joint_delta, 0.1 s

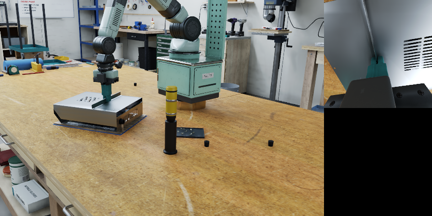R joints 3 46 3 112 -5 23 -26, 442 -30 860, -1 1 -100, 50 -86 -1, 2. Camera 1094 1133 1217, -61 -74 -29, -78 63 1

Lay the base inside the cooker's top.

R497505497500498494502498
